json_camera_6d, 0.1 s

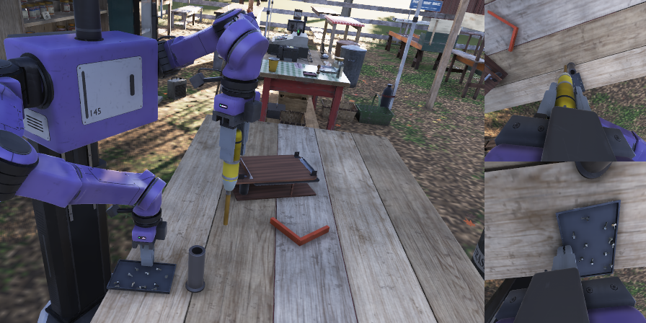R -243 252 944, -10 89 44, -1 44 -90, 3. L -19 -21 754, -10 89 44, -53 33 -78, 34. Base. Camera 685, 10 -89 -45
{"right": {"position": [-0.243, 0.252, 0.944], "rotation": [0.995, 0.093, 0.035, -0.010, 0.441, -0.897], "gripper": 0.003}, "left": {"position": [-0.019, -0.021, 0.754], "rotation": [0.842, 0.311, -0.441, -0.531, 0.330, -0.780], "gripper": 0.034}, "base": [0.000, 0.000, 0.000]}

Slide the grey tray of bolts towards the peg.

{"right": {"position": [-0.239, 0.237, 0.976], "rotation": [0.995, 0.088, 0.037, -0.006, 0.448, -0.894], "gripper": 0.000}, "left": {"position": [-0.019, -0.023, 0.754], "rotation": [0.842, 0.310, -0.441, -0.531, 0.329, -0.781], "gripper": 0.000}, "base": [0.000, 0.000, 0.000]}
